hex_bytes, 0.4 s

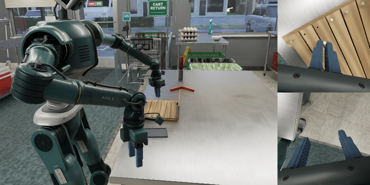R -22 480 743, 0 100 0, 38 0 -93, 56. L 116 562 1621, 9 99 7, 64 0 -77, 6. Base. Camera 631, -1 32 95, 100 2 0

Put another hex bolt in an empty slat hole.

8008008008008008007DB8B57238B27DE8F28E2FEF800800800
